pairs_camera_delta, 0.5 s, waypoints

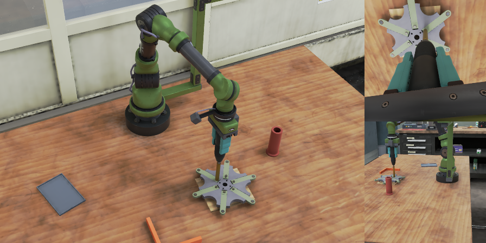R 118 73 1545, -3 74 68, -45 -61 65, 36. Camera 1290, 3 -73 -68

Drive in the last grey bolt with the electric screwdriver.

position x=+16 y=-20 z=-9 rotation rx=-0.5 ry=-0.3 rz=-0.4 grip=-10
